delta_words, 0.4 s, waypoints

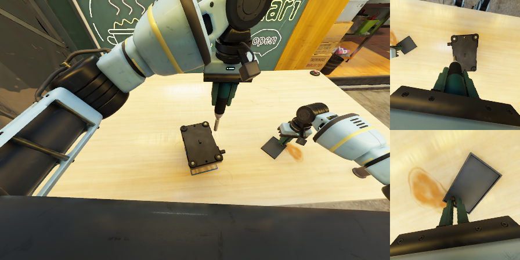R 440 559 346, 1 100 0, -99 1 12, 10. L 76 246 292, 0 100 0, -100 0 4, 31. Base. Camera 579, 0 80 60, 100 0 0

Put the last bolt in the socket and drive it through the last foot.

R left 6 near 6 L left 1 up 4 away 4 tipaway 0 close 31 B500500500
